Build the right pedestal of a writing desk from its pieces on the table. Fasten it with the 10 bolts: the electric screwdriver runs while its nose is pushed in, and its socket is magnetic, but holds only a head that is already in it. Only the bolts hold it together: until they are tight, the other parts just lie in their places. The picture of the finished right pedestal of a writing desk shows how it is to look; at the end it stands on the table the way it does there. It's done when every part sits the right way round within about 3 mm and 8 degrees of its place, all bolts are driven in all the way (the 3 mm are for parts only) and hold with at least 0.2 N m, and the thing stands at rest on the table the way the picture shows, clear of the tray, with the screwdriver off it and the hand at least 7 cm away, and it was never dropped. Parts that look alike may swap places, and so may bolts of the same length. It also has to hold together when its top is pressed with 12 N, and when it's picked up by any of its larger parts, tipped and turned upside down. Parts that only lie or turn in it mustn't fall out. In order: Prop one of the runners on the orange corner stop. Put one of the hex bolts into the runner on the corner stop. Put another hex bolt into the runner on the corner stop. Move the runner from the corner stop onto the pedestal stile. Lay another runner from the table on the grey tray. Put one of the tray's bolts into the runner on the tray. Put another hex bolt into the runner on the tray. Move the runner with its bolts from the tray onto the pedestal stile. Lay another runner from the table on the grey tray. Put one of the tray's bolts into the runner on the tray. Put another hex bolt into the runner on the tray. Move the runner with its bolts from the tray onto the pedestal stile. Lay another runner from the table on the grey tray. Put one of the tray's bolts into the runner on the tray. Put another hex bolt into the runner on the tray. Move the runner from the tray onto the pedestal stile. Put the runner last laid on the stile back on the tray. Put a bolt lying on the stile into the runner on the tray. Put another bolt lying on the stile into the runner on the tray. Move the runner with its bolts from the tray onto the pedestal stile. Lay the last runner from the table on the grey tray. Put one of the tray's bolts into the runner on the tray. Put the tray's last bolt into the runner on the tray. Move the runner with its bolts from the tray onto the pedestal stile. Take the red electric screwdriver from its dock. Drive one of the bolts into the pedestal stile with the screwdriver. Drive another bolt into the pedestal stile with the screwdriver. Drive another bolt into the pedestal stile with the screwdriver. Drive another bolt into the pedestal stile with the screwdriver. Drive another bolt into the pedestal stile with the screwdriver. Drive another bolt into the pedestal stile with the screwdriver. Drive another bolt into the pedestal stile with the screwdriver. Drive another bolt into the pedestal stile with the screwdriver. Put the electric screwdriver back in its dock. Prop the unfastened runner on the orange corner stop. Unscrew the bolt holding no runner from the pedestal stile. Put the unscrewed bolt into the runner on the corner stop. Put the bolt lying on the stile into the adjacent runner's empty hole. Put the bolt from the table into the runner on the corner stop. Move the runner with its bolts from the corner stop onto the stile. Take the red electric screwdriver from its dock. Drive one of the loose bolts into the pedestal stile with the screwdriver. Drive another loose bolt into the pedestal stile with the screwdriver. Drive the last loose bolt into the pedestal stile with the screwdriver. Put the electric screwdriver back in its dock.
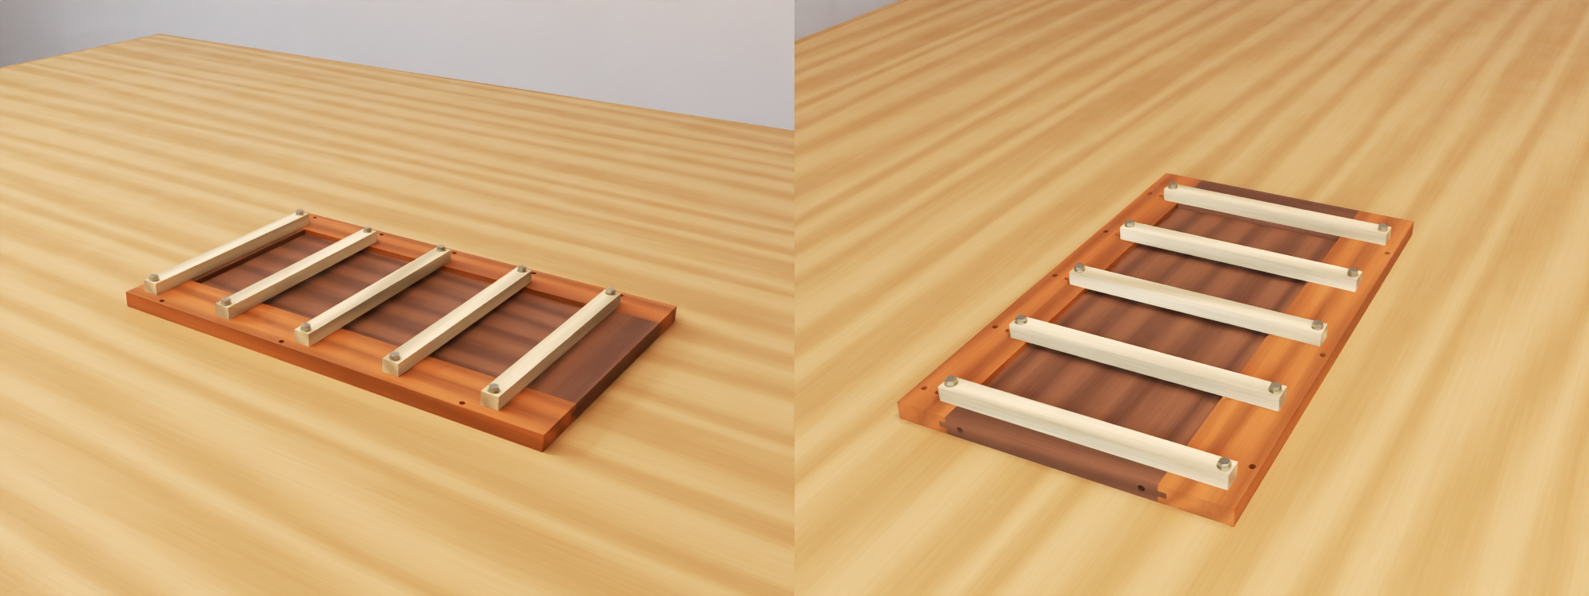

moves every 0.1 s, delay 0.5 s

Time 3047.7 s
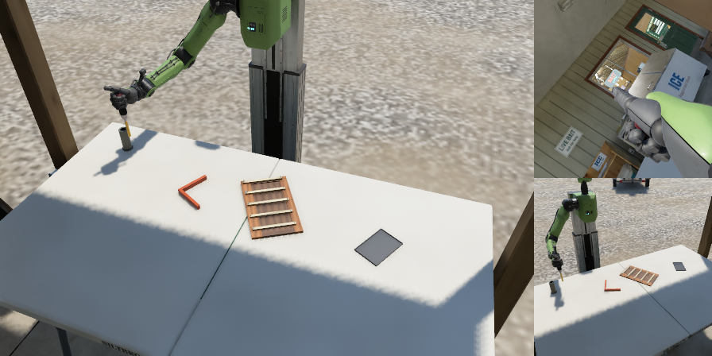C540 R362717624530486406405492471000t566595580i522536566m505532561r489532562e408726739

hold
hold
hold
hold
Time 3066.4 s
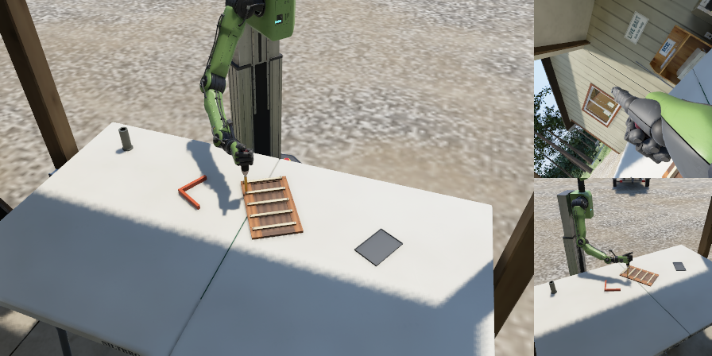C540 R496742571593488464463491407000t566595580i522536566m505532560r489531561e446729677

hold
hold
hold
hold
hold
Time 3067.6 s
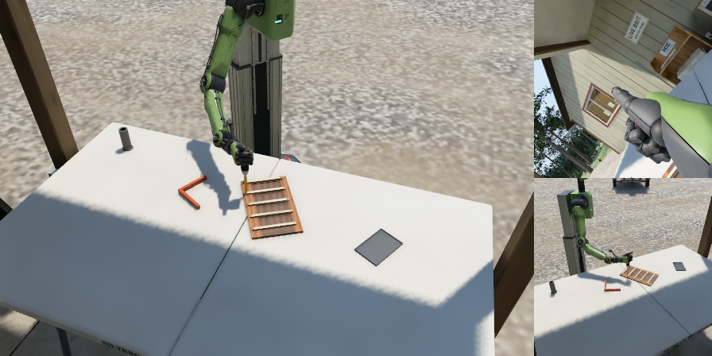C540 R496742571593488465463491407000t566595580i522535566m505532560r489531561e446729677

R500504498
R500505499501501500500
R500506499
R500506499
R500507499
R499507499
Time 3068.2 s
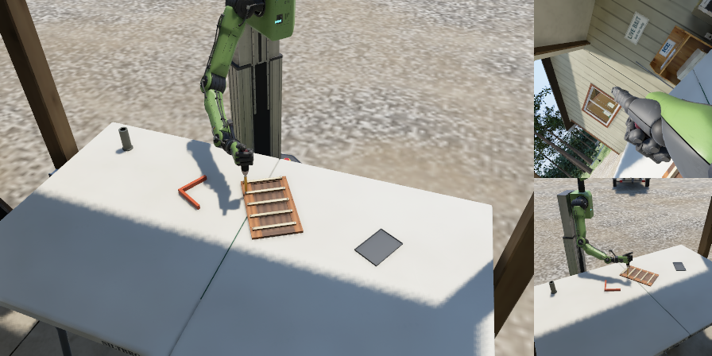C540 R496742571593489464463491408000t566595580i522535566m505532560r489531561e446729677

R499507499
hold
R500507499
hold
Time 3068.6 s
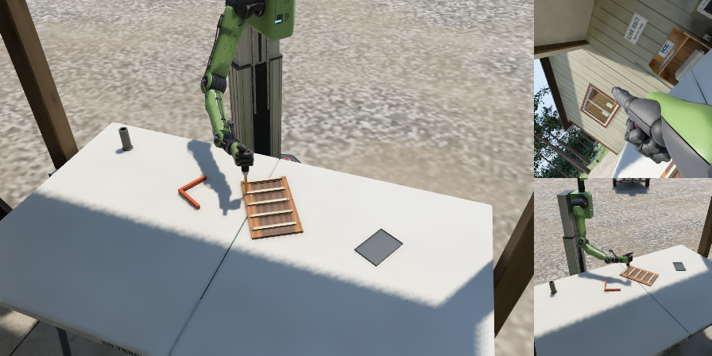C540 R497743571592489463462491408000t566595580i522535566m505532560r489531561e447729677

R499507498501501499500
R499507498
hold
R499507499
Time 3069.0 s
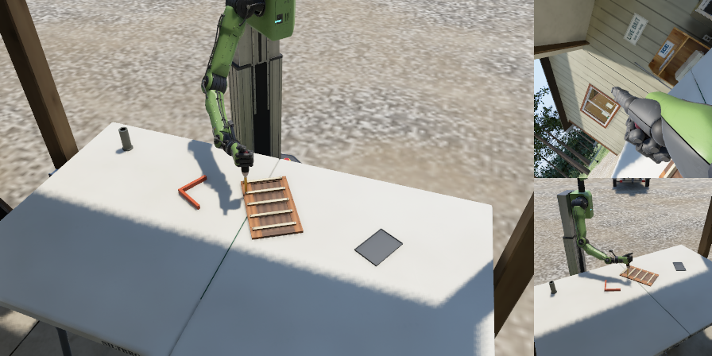C540 R496744571592489463462490408000t567595580i522535566m505532560r489531561e447729677

hold
R499507498
R499507498
hold
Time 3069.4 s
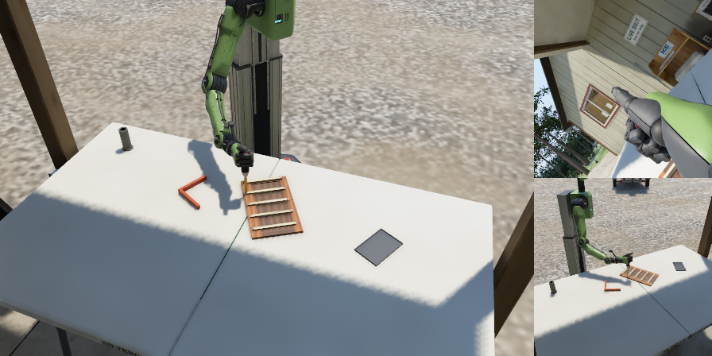C540 R497744571592490463462490408000t567595580i522535566m505532560r489531561e447729677

hold
R498507498
hold
R499508499
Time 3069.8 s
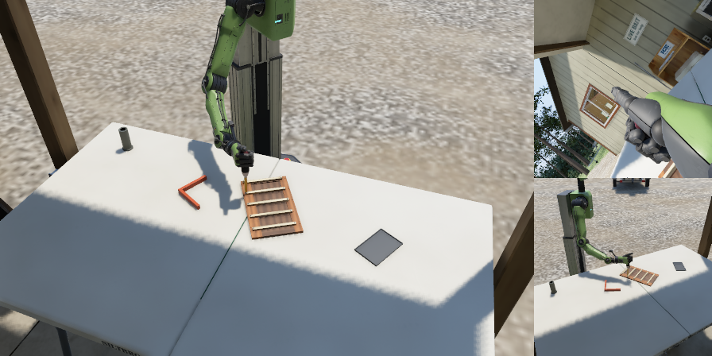C540 R497744571592490463462490408000t567595580i522535566m505532560r489531561e448729677

hold
hold
hold
hold
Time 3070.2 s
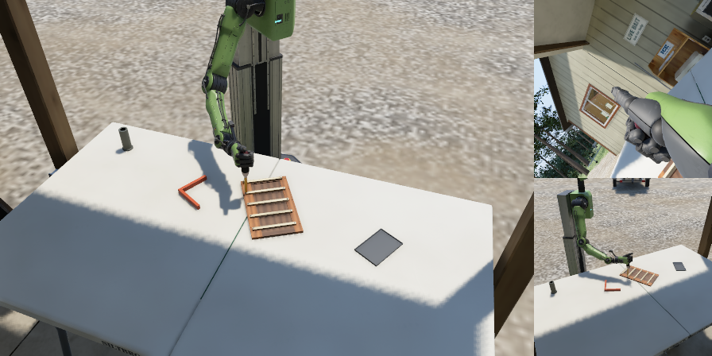C540 R497744571592490463462490408000t567595580i522535566m505532560r489531561e448729677

hold
hold
hold
R499508498
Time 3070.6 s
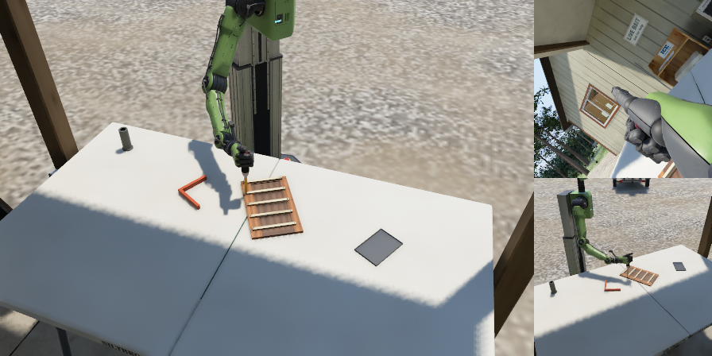C540 R497744571592490463462490408000t567595580i522535566m505532560r489531561e448729677

hold
hold
hold
hold
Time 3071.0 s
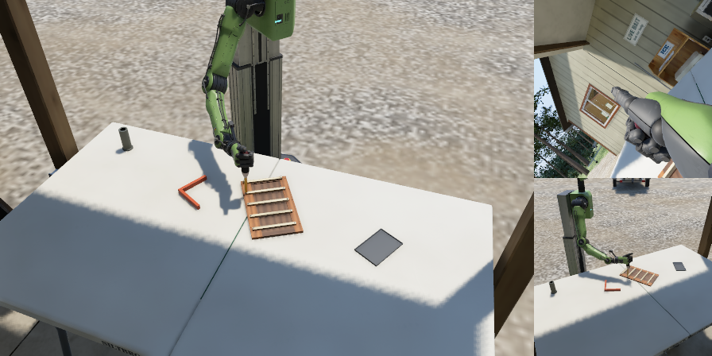C540 R497745571592490463462490408000t567595580i522535566m505532560r489531561e448729677

hold
hold
hold
hold
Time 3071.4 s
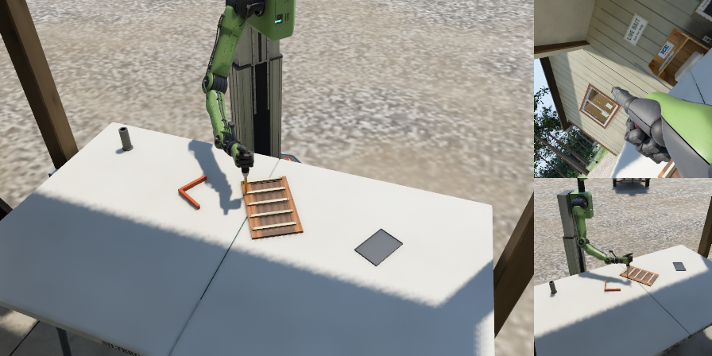C540 R497745571592490463462490408000t567595580i522535566m505532560r489531561e448729677

hold
R499507498
hold
R499508498
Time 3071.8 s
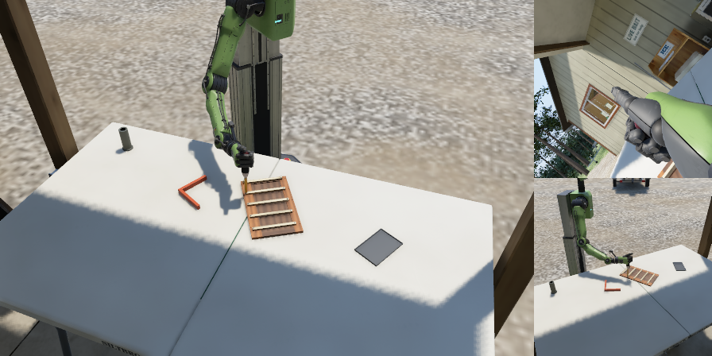C540 R497745571592490463462490408000t567595580i522535566m505532560r489531561e448729677

hold
hold
hold
hold
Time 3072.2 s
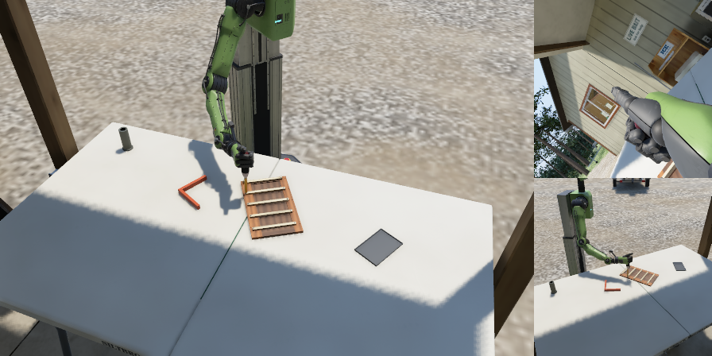C540 R497745571592490463462490408000t567595580i522535566m505532560r489531561e448729677

R498507498
R498508498
hold
hold
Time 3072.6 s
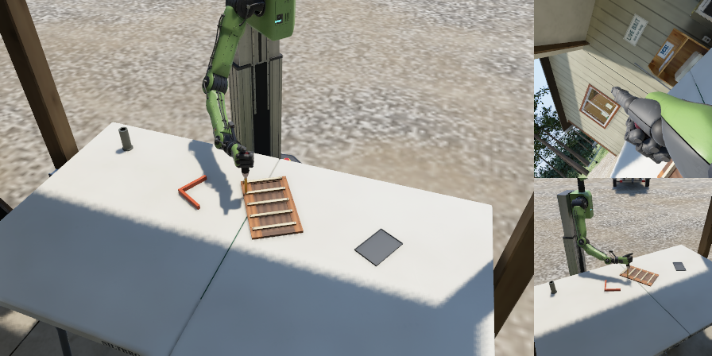C540 R497745571592490462461490408000t567595580i522535566m505532560r489531561e448729677

hold
hold
R499508498
hold
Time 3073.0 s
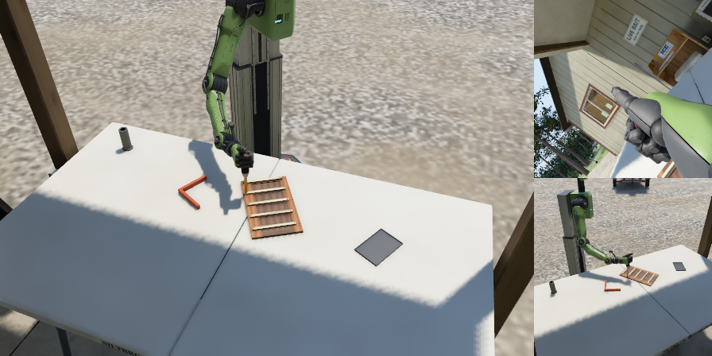C540 R496745571592490462461490408000t567595580i522535566m505532560r489531561e448729677

hold
hold
hold
Rr499503495
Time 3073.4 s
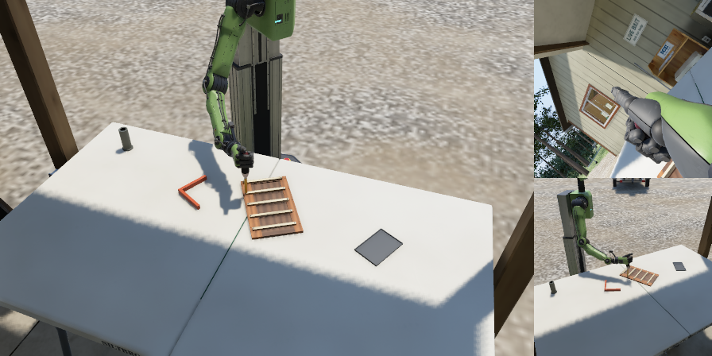C540 R496745571592490462461490408000t567595580i522535566m505532560r489531561e448730677

R498508498i500502495r499503495
hold
R499509497
hold
